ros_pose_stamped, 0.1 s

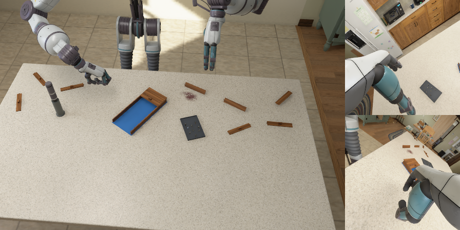R 389 -161 75, 2 0 -100, 1 100 0, 17, tips 24 32 133, 26 85 135, 8 54 93. L 520 417 440, 0 -1 -100, -100 0 0, 119, tips 21 14 152, 30 -130 154, 6 -130 154. Base. Camera 1633 339 1376, -63 -4 -77, -8 100 1
right_pose: {position: {x: 0.3891, y: -0.1608, z: 0.0753}, orientation: {x: 0.005, y: 1.000, z: -0.001, w: 0.010}}
right_gripper: {position: 0.0168}
right_thumb: {thumb_x: 0.0242, thumb_y: 0.0322, thumb_z: 0.1330}
right_index: {index_x: 0.0259, index_y: 0.0847, index_z: 0.1348}
right_middle: {middle_x: 0.0085, middle_y: 0.0541, middle_z: 0.0931}
left_pose: {position: {x: 0.5202, y: 0.4172, z: 0.4397}, orientation: {x: 0.707, y: -0.707, z: 0.003, w: 0.002}}
left_gripper: {position: 0.1190}
left_thumb: {thumb_x: 0.0214, thumb_y: 0.0135, thumb_z: 0.1519}
left_index: {index_x: 0.0299, index_y: -0.1296, index_z: 0.1536}
left_middle: {middle_x: 0.0057, middle_y: -0.1301, middle_z: 0.1545}
base: {forward: 0.0000, left: 0.0000, turn_left: 0.000}

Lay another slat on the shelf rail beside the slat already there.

right_pose: {position: {x: 0.3808, y: -0.2120, z: 0.0713}, orientation: {x: -0.047, y: 0.999, z: 0.000, w: 0.002}}
right_gripper: {position: 0.0165}
right_thumb: {thumb_x: 0.0243, thumb_y: 0.0317, thumb_z: 0.1330}
right_index: {index_x: 0.0259, index_y: 0.0846, index_z: 0.1348}
right_middle: {middle_x: 0.0085, middle_y: 0.0541, middle_z: 0.0932}
left_pose: {position: {x: 0.5204, y: 0.4167, z: 0.4398}, orientation: {x: 0.707, y: -0.707, z: 0.002, w: 0.002}}
